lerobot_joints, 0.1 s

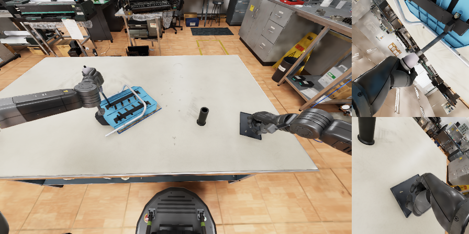R joints 93 86 -102 119 61 -42 33, 446 -362 780, 0 0 -100, 98 21 0, 0, tips 18 36 107, 18 58 108, 6 44 74, -10 40 66, -21 40 59. L joints 104 60 -113 103 3 -68 13, 631 447 927, 42 90 -12, -89 44 14, 0, tips 36 -63 103, 20 -36 70, 6 -34 70, -9 -31 65, -21 -29 64. Torso joints 193. Base. Camera 147 1 1268, 60 1 -80, 1 -100 0
{"right_j1.pos": 93.1, "right_j2.pos": 85.7, "right_j3.pos": -102.0, "right_j4.pos": 119.2, "right_j5.pos": 61.0, "right_j6.pos": -42.1, "right_j7.pos": 33.5, "right_grip.pos": 0, "right_thumb_x.pos": 17.8, "right_thumb_y.pos": 36.1, "right_thumb_z.pos": 106.7, "right_index_x.pos": 18.3, "right_index_y.pos": 58.5, "right_index_z.pos": 108.3, "right_middle_x.pos": 6.4, "right_middle_y.pos": 43.6, "right_middle_z.pos": 74.0, "right_ring_x.pos": -9.8, "right_ring_y.pos": 40.2, "right_ring_z.pos": 65.9, "right_little_x.pos": -21.5, "right_little_y.pos": 39.5, "right_little_z.pos": 59.0, "left_j1.pos": 104.4, "left_j2.pos": 59.9, "left_j3.pos": -113.2, "left_j4.pos": 102.9, "left_j5.pos": 2.7, "left_j6.pos": -67.9, "left_j7.pos": 13.2, "left_grip.pos": 0, "left_thumb_x.pos": 35.6, "left_thumb_y.pos": -63.4, "left_thumb_z.pos": 102.5, "left_index_x.pos": 19.8, "left_index_y.pos": -35.8, "left_index_z.pos": 69.8, "left_middle_x.pos": 5.5, "left_middle_y.pos": -34.4, "left_middle_z.pos": 69.7, "left_ring_x.pos": -9.1, "left_ring_y.pos": -30.6, "left_ring_z.pos": 65.1, "left_little_x.pos": -21.2, "left_little_y.pos": -29.4, "left_little_z.pos": 63.6, "t1.pos": 192.9, "forward.pos": 0.0, "left.pos": 0.0, "turn_left.pos": 0.0}

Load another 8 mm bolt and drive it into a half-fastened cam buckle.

{"right_j1.pos": 93.1, "right_j2.pos": 85.7, "right_j3.pos": -102.0, "right_j4.pos": 119.2, "right_j5.pos": 61.0, "right_j6.pos": -42.0, "right_j7.pos": 33.5, "right_grip.pos": 0, "right_thumb_x.pos": 17.7, "right_thumb_y.pos": 36.2, "right_thumb_z.pos": 106.7, "right_index_x.pos": 18.4, "right_index_y.pos": 59.3, "right_index_z.pos": 108.4, "right_middle_x.pos": 6.4, "right_middle_y.pos": 43.7, "right_middle_z.pos": 74.1, "right_ring_x.pos": -9.9, "right_ring_y.pos": 40.2, "right_ring_z.pos": 65.9, "right_little_x.pos": -21.0, "right_little_y.pos": 39.6, "right_little_z.pos": 58.4, "left_j1.pos": 104.4, "left_j2.pos": 60.3, "left_j3.pos": -113.0, "left_j4.pos": 103.3, "left_j5.pos": 2.6, "left_j6.pos": -68.1, "left_j7.pos": 13.4, "left_grip.pos": 0, "left_thumb_x.pos": 34.2, "left_thumb_y.pos": -64.9, "left_thumb_z.pos": 101.6, "left_index_x.pos": 21.5, "left_index_y.pos": -45.9, "left_index_z.pos": 54.9, "left_middle_x.pos": 5.2, "left_middle_y.pos": -46.3, "left_middle_z.pos": 58.8, "left_ring_x.pos": -10.2, "left_ring_y.pos": -43.7, "left_ring_z.pos": 53.3, "left_little_x.pos": -21.6, "left_little_y.pos": -41.3, "left_little_z.pos": 46.5, "t1.pos": 193.0, "forward.pos": 0.1, "left.pos": 0.0, "turn_left.pos": 0.0}
